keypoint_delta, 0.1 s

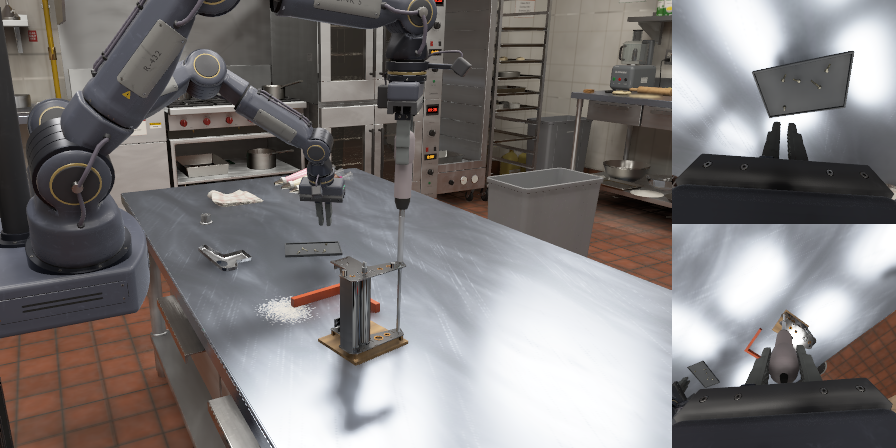R 113 182 978, -1 100 1, -22 1 -98, 35. L -31 453 1494, 6 95 32, -98 0 19, 10. Base. Camera 529, 0 30 96, 100 0 0

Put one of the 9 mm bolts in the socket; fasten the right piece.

R501501503493500465508499532 L500500500495500501504500499 B500500500
